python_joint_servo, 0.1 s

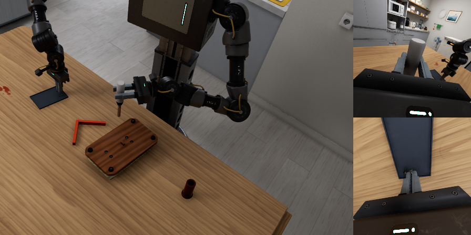R joints 55 59 -95 107 -58 -26 147, 364 -386 33, 1 2 -100, -29 -96 -2, 3. L joints 20 28 -60 125 8 -28 29, 469 -14 305, 66 -75 -5, -75 -66 0, 30. Torso joints 835. Base. Camera 1307 457 1250, -66 -17 -73, -42 89 17
right.servo_j([0.958, 1.026, -1.660, 1.861, -1.016, -0.451, 2.573])
right.gripper.move(0.003)
left.servo_j([0.356, 0.495, -1.050, 2.182, 0.141, -0.494, 0.499])
left.gripper.move(0.030)
torso.move(0.835)
base.move(0.000, 0.000, 0.000)

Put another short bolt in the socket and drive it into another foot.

right.servo_j([0.975, 1.022, -1.634, 1.906, -0.986, -0.403, 2.427])
right.gripper.move(0.000)
left.servo_j([0.357, 0.496, -1.050, 2.183, 0.141, -0.495, 0.501])
left.gripper.move(0.000)
